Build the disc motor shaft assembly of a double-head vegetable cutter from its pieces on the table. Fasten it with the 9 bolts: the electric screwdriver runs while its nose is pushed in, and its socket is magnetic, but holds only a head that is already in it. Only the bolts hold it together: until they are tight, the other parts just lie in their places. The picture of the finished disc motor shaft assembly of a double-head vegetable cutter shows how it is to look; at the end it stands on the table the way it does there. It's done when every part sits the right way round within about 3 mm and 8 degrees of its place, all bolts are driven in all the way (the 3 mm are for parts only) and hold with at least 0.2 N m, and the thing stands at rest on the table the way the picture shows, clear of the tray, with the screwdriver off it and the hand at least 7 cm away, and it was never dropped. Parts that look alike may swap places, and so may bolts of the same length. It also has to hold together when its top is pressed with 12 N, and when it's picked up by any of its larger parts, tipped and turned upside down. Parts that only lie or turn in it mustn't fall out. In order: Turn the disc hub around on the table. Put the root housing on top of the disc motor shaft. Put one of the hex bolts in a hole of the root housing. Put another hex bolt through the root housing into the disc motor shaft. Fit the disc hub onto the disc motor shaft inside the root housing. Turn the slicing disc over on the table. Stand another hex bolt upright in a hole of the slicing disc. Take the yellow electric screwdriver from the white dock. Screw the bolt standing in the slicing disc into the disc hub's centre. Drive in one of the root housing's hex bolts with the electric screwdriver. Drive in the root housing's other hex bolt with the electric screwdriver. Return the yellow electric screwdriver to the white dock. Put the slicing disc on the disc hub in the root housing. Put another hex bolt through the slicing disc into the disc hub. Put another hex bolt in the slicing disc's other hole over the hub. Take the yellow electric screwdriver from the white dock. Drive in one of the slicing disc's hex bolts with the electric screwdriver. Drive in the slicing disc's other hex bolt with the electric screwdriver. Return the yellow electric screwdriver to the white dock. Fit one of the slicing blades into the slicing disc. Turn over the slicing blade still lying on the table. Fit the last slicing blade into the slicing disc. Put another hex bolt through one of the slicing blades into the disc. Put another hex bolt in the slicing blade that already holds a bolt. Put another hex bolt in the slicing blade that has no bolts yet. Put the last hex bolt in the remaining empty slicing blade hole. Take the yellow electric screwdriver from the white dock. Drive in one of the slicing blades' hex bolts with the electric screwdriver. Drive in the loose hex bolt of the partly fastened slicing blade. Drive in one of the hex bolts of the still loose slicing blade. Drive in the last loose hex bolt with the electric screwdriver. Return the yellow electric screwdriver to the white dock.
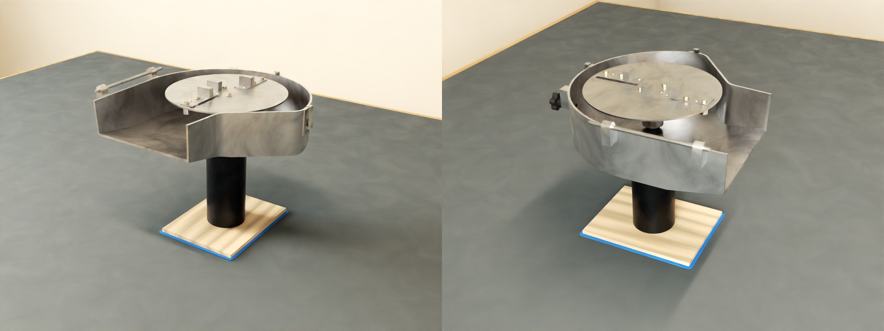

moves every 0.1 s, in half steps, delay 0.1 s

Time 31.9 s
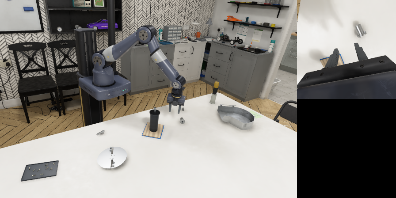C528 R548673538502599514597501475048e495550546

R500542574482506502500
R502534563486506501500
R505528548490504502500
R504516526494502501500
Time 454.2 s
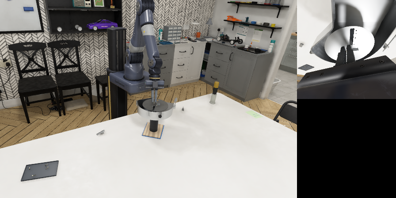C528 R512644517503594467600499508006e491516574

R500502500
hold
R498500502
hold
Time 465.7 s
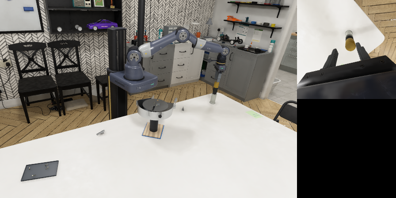C528 R639643616499600500502500600056e557559612

R505518505
hold
hold
hold
hold
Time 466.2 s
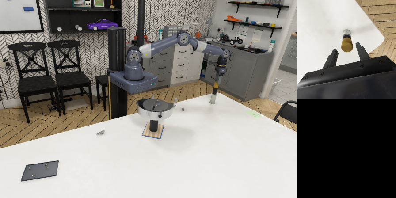C528 R640647617500600500500500600056e559565613

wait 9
R497504503
R495510505
R495528505
R496542501
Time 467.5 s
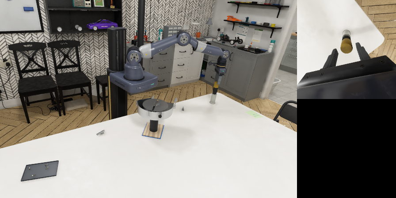C528 R640649618500600500500500600056e559565613

R498546498
R498540498
R498534500
R498526502
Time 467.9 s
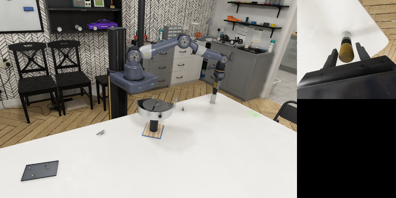C528 R640659618500600500500500600056e561569613

R498516502
R496508501
hold
hold
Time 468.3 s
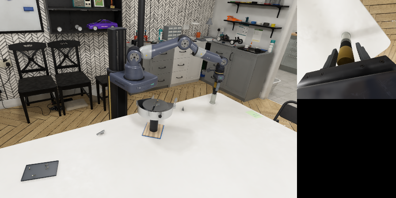C528 R640662618500600500500500600056e562572613

R498496500500500500460
R498496498500500500460
R498498498500500500460
R498498498500500498460
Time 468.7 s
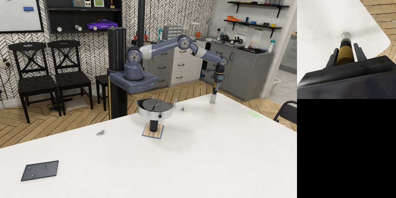C528 R640662618500600500500500600040e562572613

R498498502500500498463
R498498502
R498498502502500500500
hold
hold
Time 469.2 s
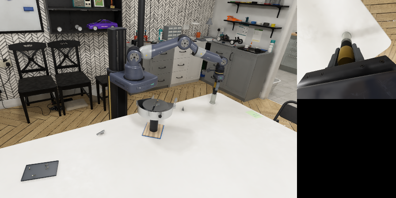C528 R640662618500600500500500600036e561571613

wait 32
R498486502
R497466503
R496438501
R496416499
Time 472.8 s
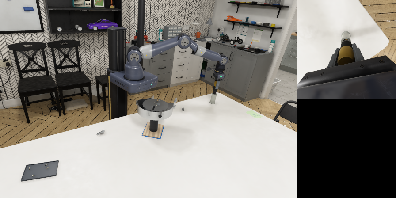C528 R640658618500600501500499600036e561569613

R498404498
R500402498
R490414490
R473424479
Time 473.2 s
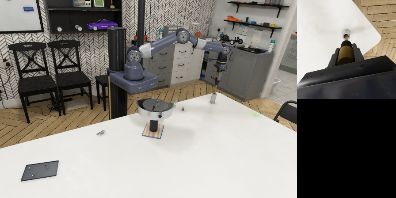C528 R640638618500600501500499600036e558561613

R453434463
R438440452
R426446443
R420454438
